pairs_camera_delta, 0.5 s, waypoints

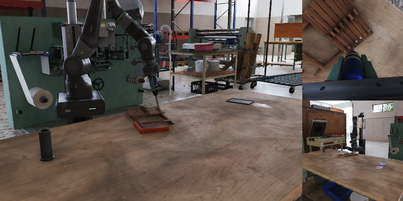R 17 -67 1468, 19 94 28, 31 -33 89, 36. Base. Camera 420, -1 -97 -23

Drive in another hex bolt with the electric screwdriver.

position x=-24 y=-3 z=-9 rotation rx=+3.6 ry=+2.5 rz=-11.0 grip=-10 | base forward=+0 left=+0 turn_left=+0.0
